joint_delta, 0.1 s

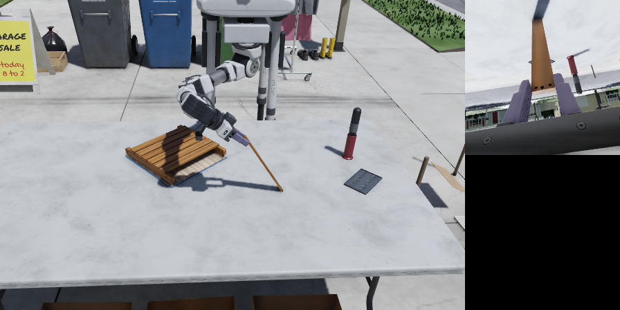R joints 47 86 -66 59 -55 105 101, 820 -58 1011, -17 74 -65, -98 -22 0, 32. Torso joints 587. Base. Camera 2020 -190 1727, -84 7 -54, 6 100 2

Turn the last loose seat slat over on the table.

R495524472447454523443488 B500500500
